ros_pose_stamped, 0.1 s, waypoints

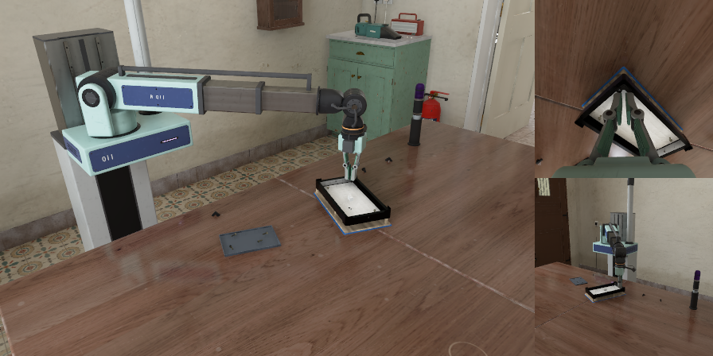R 591 513 63, 0 0 -100, 91 42 0, 5. Base. Camera 1393 -404 658, -72 53 -44, 62 79 -5
pose: {position: {x: 0.5914, y: 0.5131, z: 0.0629}, orientation: {x: -0.536, y: -0.844, z: 0.001, w: 0.001}}
gripper: {position: 0.0054}
base: {forward: 0.0000, left: 0.0000, turn_left: 0.000}

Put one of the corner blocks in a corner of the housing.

pose: {position: {x: 0.5910, y: 0.5159, z: 0.0629}, orientation: {x: -0.538, y: -0.843, z: 0.001, w: 0.001}}
gripper: {position: 0.0077}
base: {forward: 0.0000, left: -0.0004, turn_left: 0.000}
